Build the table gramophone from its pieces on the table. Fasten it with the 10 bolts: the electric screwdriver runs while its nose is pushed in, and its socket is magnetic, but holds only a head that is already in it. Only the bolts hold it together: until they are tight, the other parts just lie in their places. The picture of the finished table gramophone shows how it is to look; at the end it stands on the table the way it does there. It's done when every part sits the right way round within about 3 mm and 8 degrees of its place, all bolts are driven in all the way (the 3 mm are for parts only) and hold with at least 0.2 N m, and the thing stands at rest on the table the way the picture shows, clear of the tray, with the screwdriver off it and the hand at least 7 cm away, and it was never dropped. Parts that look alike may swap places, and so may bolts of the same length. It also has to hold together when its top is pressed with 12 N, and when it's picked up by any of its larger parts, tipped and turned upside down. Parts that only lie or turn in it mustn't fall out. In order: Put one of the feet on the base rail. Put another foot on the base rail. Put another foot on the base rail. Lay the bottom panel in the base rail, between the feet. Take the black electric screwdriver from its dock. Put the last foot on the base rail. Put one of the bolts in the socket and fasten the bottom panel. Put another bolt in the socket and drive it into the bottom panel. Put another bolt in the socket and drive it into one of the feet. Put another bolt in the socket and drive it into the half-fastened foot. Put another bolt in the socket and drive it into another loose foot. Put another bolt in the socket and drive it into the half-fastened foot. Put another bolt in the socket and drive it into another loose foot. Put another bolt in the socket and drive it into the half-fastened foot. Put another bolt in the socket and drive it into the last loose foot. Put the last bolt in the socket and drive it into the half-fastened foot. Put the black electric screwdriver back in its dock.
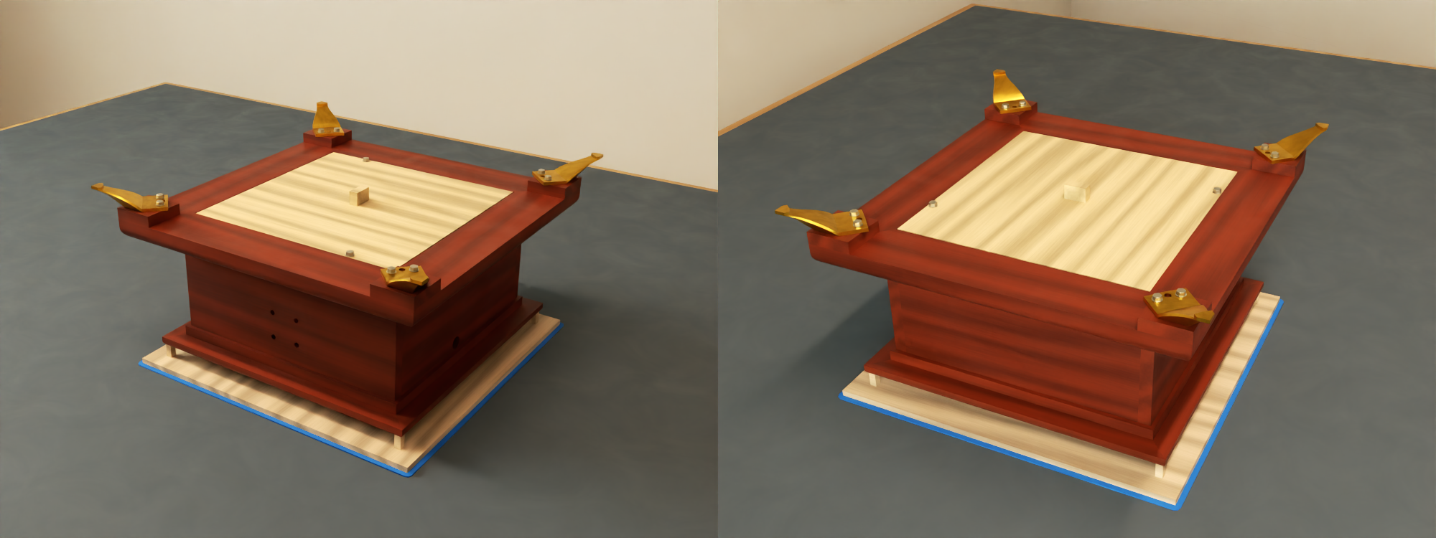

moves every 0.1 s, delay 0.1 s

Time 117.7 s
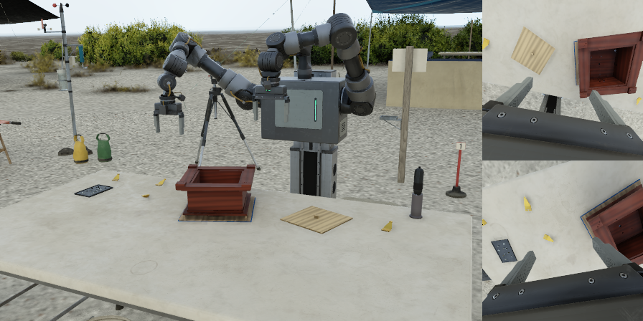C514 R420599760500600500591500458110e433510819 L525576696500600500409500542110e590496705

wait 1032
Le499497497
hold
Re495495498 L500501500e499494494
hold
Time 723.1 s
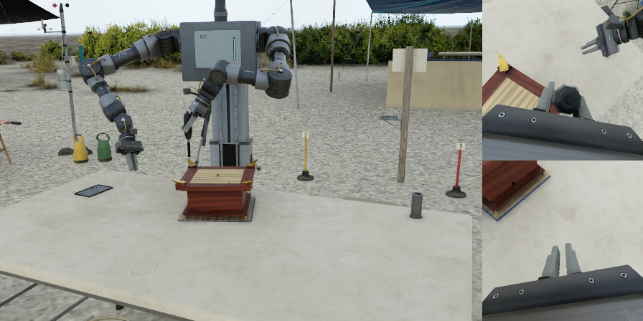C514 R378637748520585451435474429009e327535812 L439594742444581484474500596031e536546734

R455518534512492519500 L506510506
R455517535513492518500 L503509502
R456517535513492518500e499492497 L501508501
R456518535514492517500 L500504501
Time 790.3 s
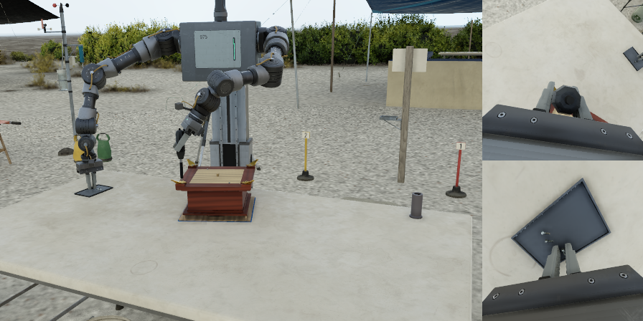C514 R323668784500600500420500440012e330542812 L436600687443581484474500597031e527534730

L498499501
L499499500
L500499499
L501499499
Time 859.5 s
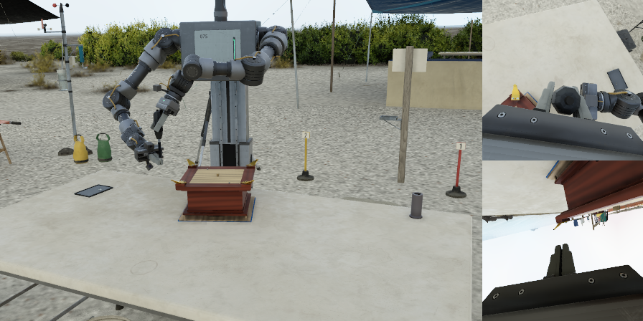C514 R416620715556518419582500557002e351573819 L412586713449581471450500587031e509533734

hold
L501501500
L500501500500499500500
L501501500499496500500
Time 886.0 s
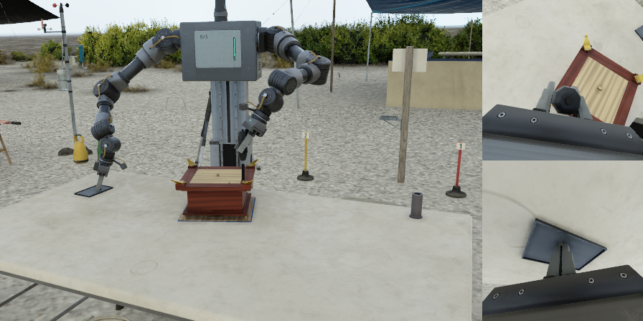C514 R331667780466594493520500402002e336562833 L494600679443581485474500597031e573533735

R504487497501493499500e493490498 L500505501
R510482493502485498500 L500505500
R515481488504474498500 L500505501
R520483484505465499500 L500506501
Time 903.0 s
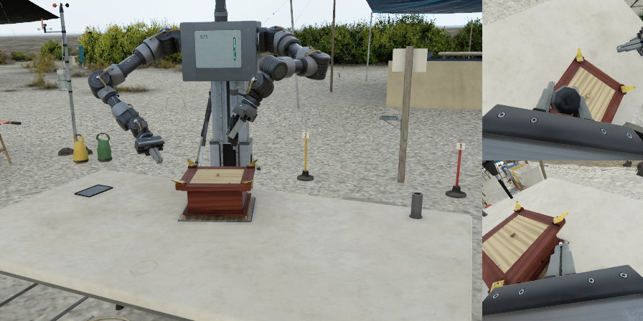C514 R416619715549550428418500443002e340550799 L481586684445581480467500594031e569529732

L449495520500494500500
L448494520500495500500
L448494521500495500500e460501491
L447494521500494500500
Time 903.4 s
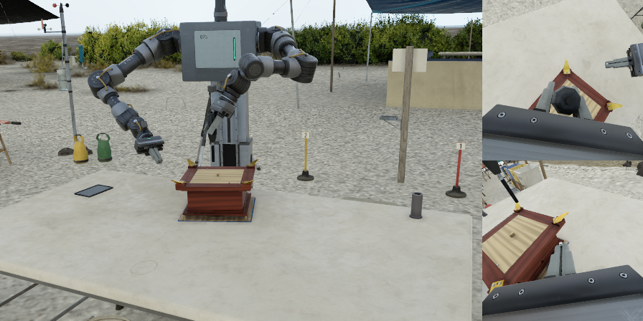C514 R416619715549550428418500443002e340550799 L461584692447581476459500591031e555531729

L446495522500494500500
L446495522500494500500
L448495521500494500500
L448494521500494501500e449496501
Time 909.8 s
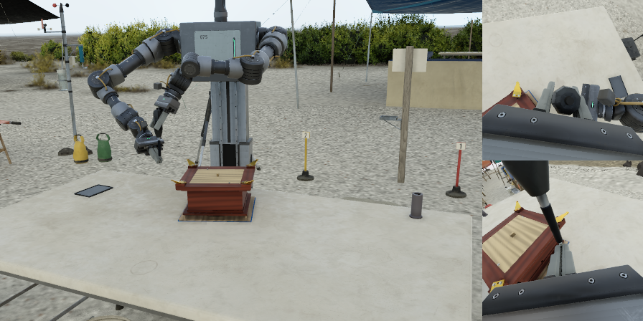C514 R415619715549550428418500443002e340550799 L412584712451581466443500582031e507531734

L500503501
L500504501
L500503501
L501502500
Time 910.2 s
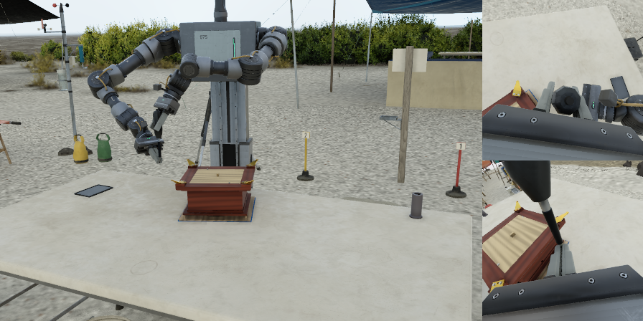C514 R415619715549550428418500443002e340550799 L412586712453581466442500581031e507532734

hold
L500500499
L501500500500497500500
R500499500 L502500501499494500500
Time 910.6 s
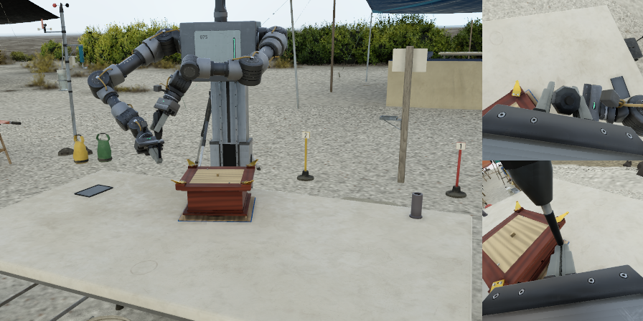C514 R415619715549550428418500443002e340550799 L412586712453581466441500581031e507532734

L502500502499492500500
L501499502500494500500e494497502
L500500501501499500500
L499500501501506500500
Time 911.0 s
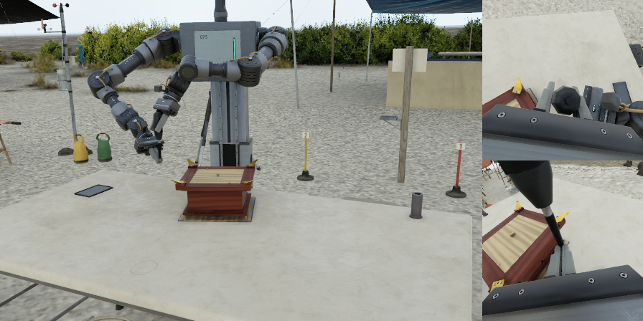C514 R415619716549550429418500443002e340549799 L412586712455580461435501576031e505532735

L499500502501513499500
L500499502500517500500
hold
L501500501500502500500
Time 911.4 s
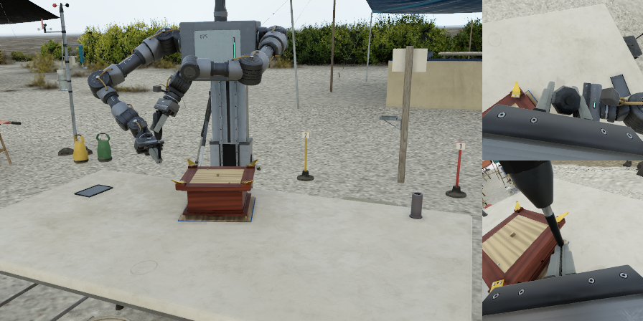C514 R415619715549550429418500443001e340550799 L412587713450581469448501586031e509532734

L500500500500494499500
L500500500500489500500
L500499500500491500500
hold
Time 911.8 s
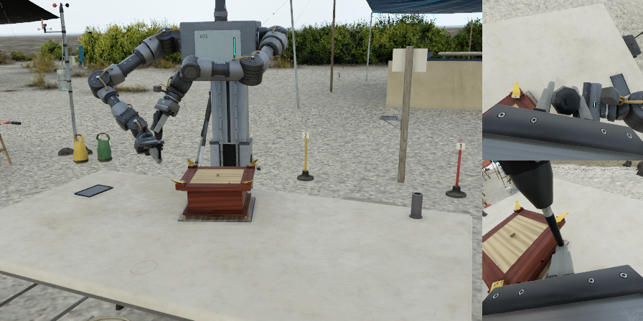C514 R415619715549550429418500443000e340550799 L412587713453581465441501581031e507532735

L501499500
hold
hold
hold
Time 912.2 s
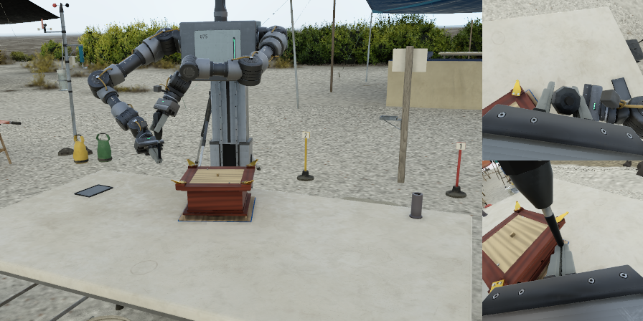C514 R415619715549550429418500443002e340549799 L412587712453581464440501580031e507532735

hold
hold
hold
hold
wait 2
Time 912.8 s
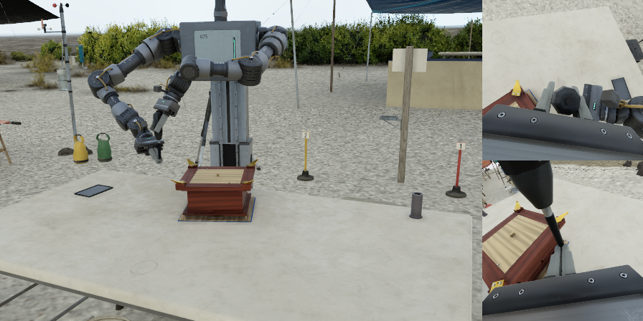C514 R415619715549550429418500443002e340549799 L412587712453581464440501580031e507532735

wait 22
R501500500500500500514
R501500500500500500510
hold
hold
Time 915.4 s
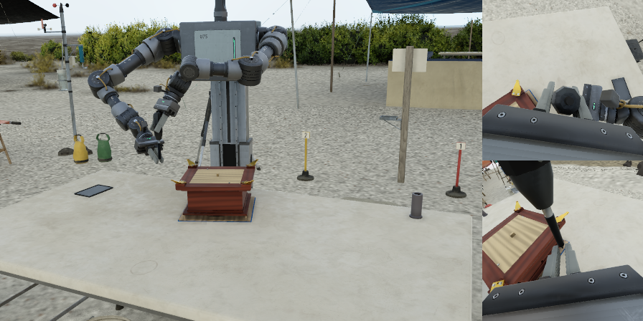C514 R416619715549550429418500443015e340550799 L412587712453581464440501580031e507532735

R497501504 L502497499
R493503509 L506495498500501500500
R483501513 L515493495500502500500
R471495512 L527493492500503500500
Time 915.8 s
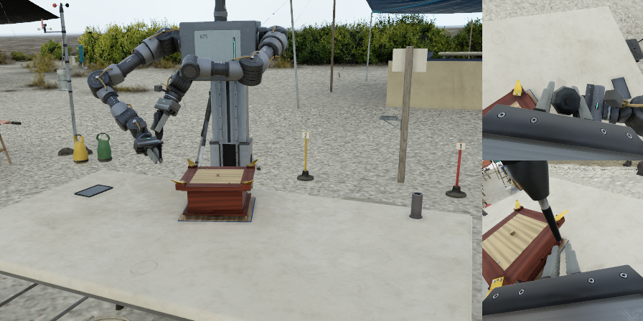C514 R412619718549550429418500443012e338549802 L414586712453581465441501581031e509532734

R462488508e479480517 L540496488501505500500e541498488
R457483503 L550501484501506500500
R460483500 L556505481500507499500
R467485499 L558506480500507499500
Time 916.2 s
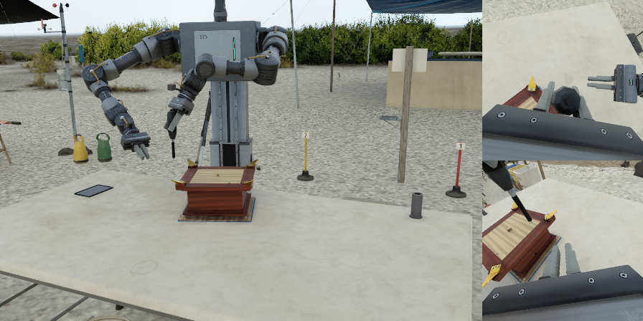C514 R397614720549550428418500443012e330541809 L432586705451581469447500585031e528532729

R478490499 L557506480500508500500e558501499
R489494499 L556506482500507500500
L555506483500507500500
L556506482500507500500
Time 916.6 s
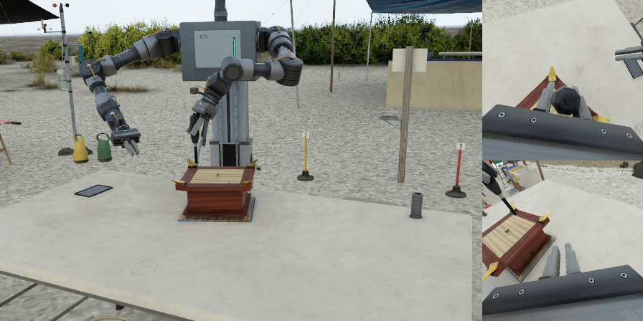C514 R391611720549550429418500443012e328538811 L454588698448581474456501590031e550533729

L556506481500507500500
L557507482500507500500e544495510
R500500501 L556506481500507500500
L553504480500507500500
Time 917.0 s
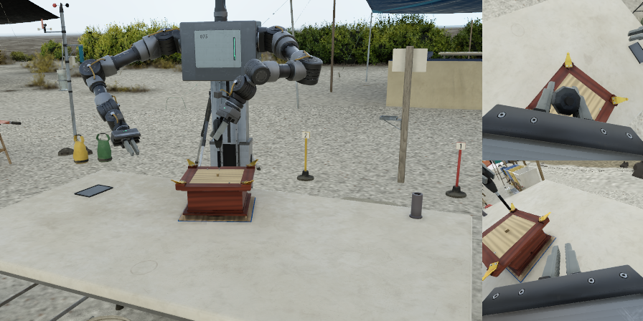C514 R391611720549550429418500443012e328538811 L476591690445581480465500594031e568532733

L549503482500506500500
L542503485500505500500
L533504488500504500500
L522505492500503500500
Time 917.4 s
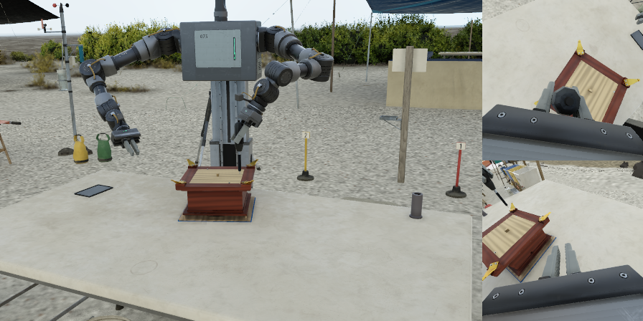C514 R391611720549550429418500443012e328538811 L493593683444581484473500596031e577530736

L513508496
L506510499
L503510500
L501507500
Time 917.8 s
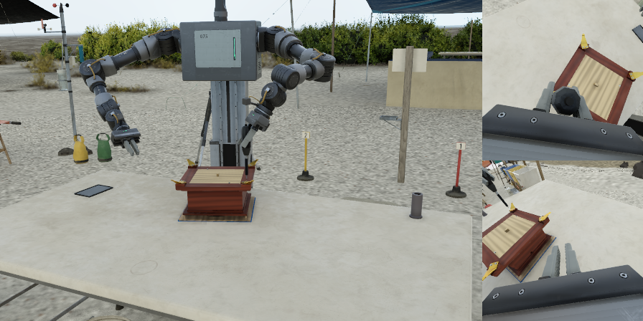C514 R391611720549550429418500443012e328538811 L497597682444581485474500597031e578531737

L500504501
hold
hold
L500499500
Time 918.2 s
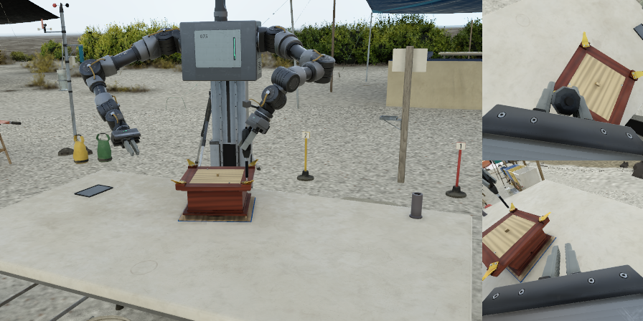C514 R391611720549550429418500443012e328538811 L497598682444581485474500597031e577532737

hold
hold
hold
hold
hold
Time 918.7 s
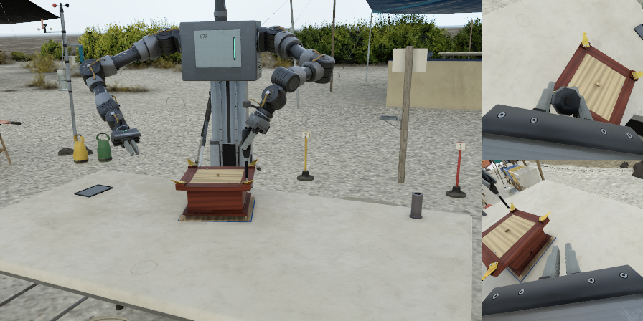C514 R391611720549550429418500443012e328538811 L497598682444581485474500597031e577532737

hold
hold
hold
hold
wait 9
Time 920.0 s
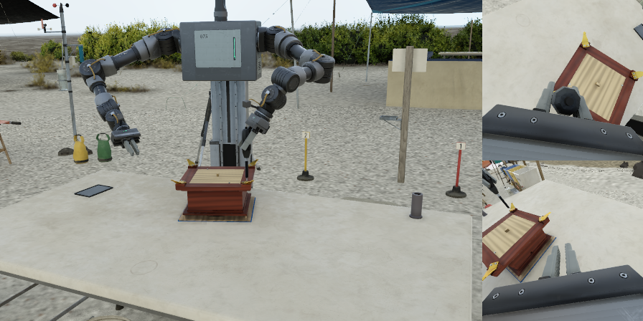C514 R391611720549550429418500443012e328538811 L497598682444581485474500597031e577532737

hold
hold
hold
hold
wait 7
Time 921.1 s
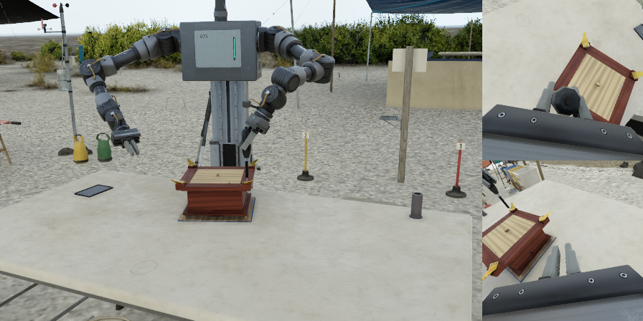C514 R391611720549550429418500443012e328538811 L497598682444581485474500597031e577532737

hold
hold
hold
hold
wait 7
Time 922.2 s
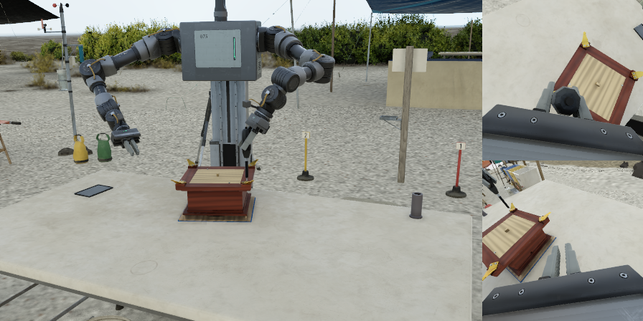C514 R391611720549550429418500443012e328538811 L497598682444581485474500597031e577532737

hold
hold
hold
hold
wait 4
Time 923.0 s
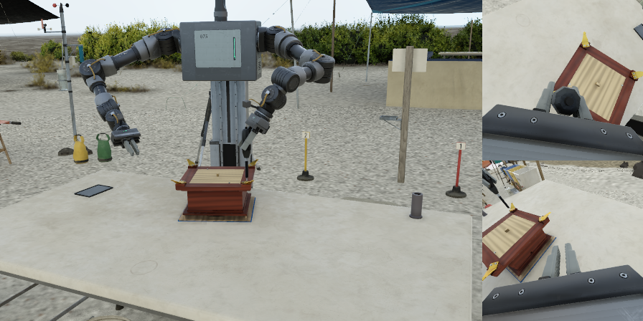C514 R391611720549550429418500443012e328538811 L497598682444581485474500597031e577532737

hold
hold
hold
hold
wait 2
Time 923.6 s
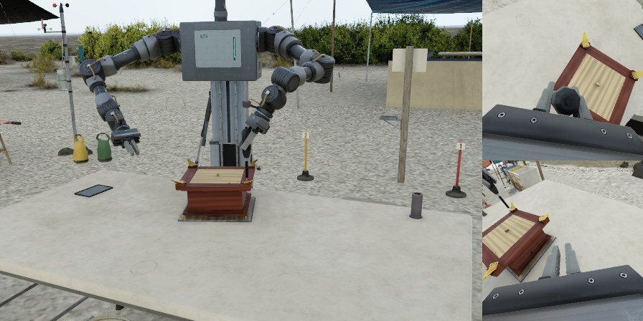C514 R391611720549550429418500443012e328538811 L497598682444581485474500597031e577532737

hold
hold
hold
hold
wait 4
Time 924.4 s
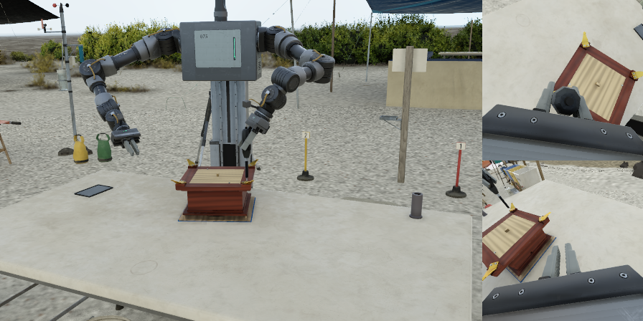C514 R391611720549550429418500443012e328538811 L497598682444581485474500597031e577532737

hold
hold
hold
hold
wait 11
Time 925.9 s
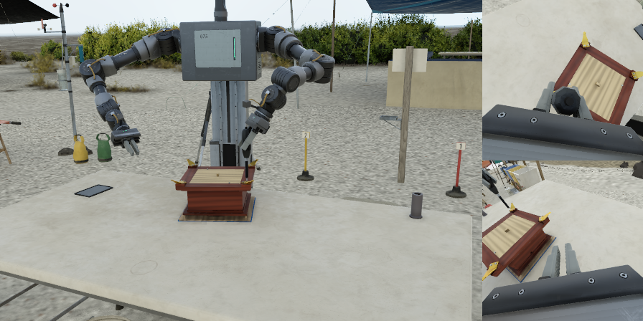C514 R391611720549550429418500443012e328538811 L497598682444581485474500597031e577532737

L500500500
hold
L499501500
L499501500
L499501500
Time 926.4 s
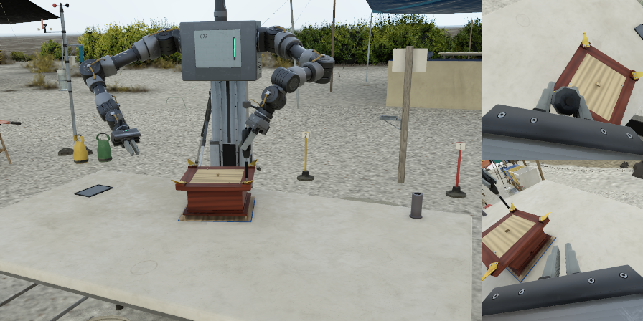C514 R391611720549550429418500443012e328538811 L497599681444581485474500597031e577532737

L500500499
L501499500
L502499501
L501499502
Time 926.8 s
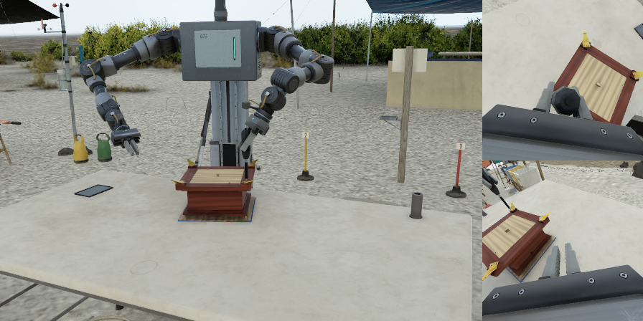C514 R391611720549550429418500443012e328538811 L496599681444581485474500597031e577532737

L500499503
L499499502500501500500
L498499501
L499500499
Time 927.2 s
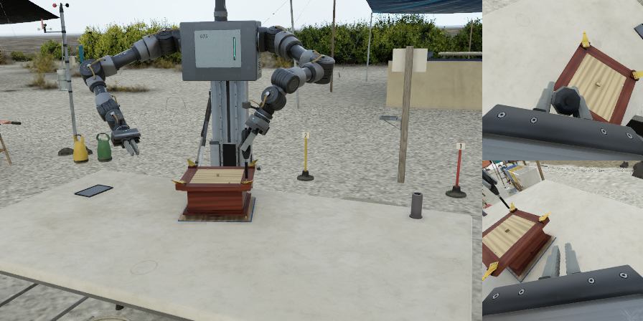C514 R391611720549550429418500443012e328538811 L497599682443581485474500597031e577532737

L500500498
L501500499
L501500501
hold
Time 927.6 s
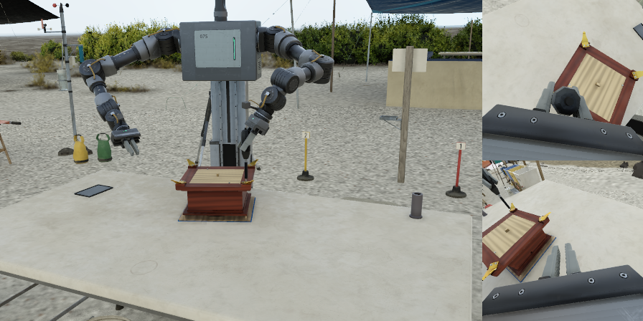C514 R391611720549550429418500443012e328538811 L496599681443581485475500597031e576532737

L501501500
L500501500
R500500500
hold
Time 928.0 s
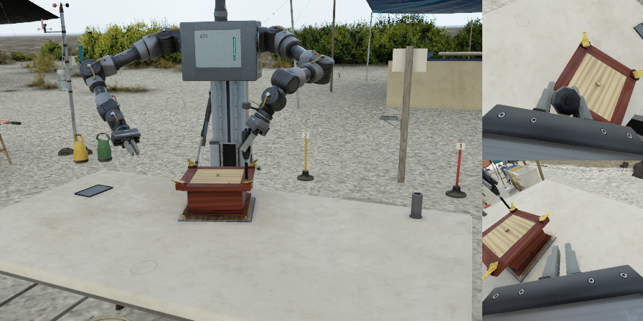C514 R391611720549550429418500443012e328538811 L496600682443581485475500597031e576533737

hold
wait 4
L500500501
L500503501
L500505501
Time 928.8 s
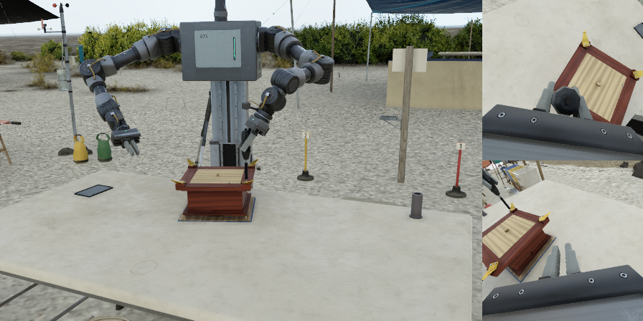C514 R391611720549550429418500443012e328538811 L496600682443581485475500597031e576533737

L500505500
L500504500
L500505500
L500505500
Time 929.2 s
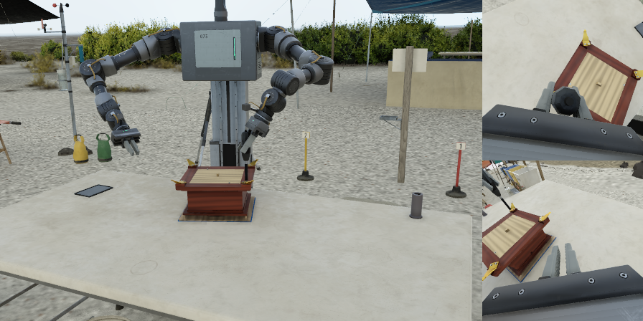C514 R391611720549550429418500443012e328538811 L496601682443581485475500597031e576534737

L500505500
hold
hold
hold
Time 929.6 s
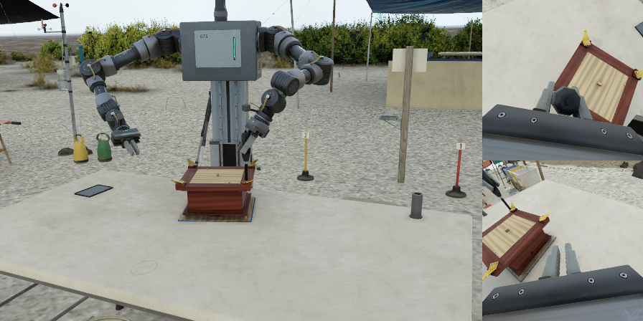C514 R391611720549550429418500443012e328538811 L496602682444581485475500597031e576534737

L500504501
hold
L500505501
hold
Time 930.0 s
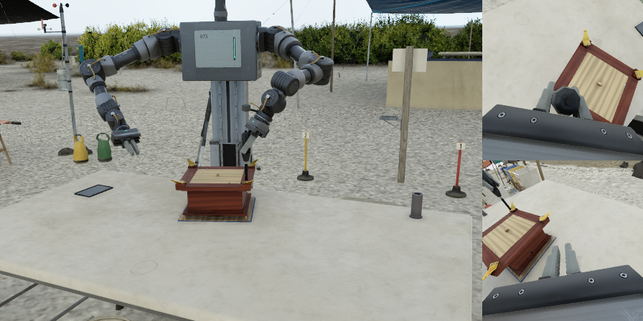C514 R391611720549550429418500443012e328538811 L496602682443581485475500597031e576534737

hold
hold
hold
L500505500
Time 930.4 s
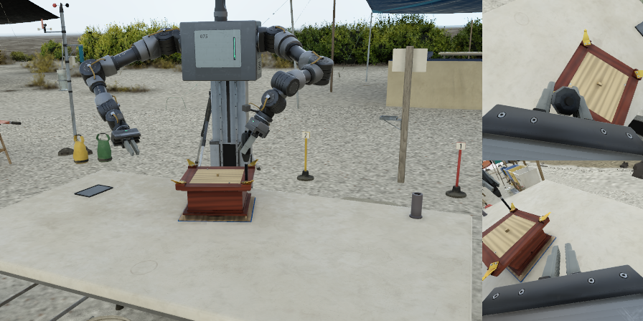C514 R391611720549550429418500443012e328538811 L496602682443581485474500597031e576534737

hold
hold
hold
L500505500
